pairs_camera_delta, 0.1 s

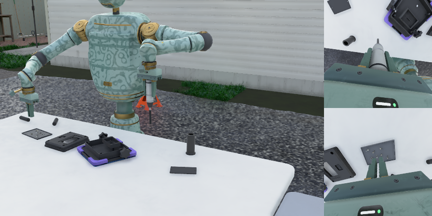R -703 35 2038, 1 96 29, -78 -18 60, 7. L -57 -67 1782, 1 96 29, -83 -16 54, 34. Base. Camera 742, -1 -96 -29

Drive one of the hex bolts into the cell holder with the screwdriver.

R: position x=+0 y=+0 z=+0 grip=+1 | L: position x=-41 y=-3 z=+8 rotation rx=+0.0 ry=-2.2 rz=-0.7 grip=-34 | base forward=+0 left=+0 turn_left=+0.0
